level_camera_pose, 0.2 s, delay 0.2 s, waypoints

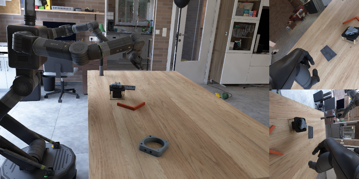R 49 286 1325, 52 81 28, -58 10 81, 11, tips 15 29 125, 15 66 125, 6 43 74, -10 40 66, -21 39 60. L -224 263 1769, 0 100 0, -99 0 17, 6, tips 18 -32 107, 18 -62 108, 6 -43 74, -10 -40 66, -22 -39 59. Base. Camera 536, 2 31 95, 100 -5 0
R512571581552581528442510581011t500500500i500500500m500500500r500500500l500500500 L444566692500600500401500517006t500500500i500500500m500500500r500500500l500500500 B500500500

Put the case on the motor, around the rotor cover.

R512571581552581528443509582011 L444566692500600500401500517005i500500499 B521424476
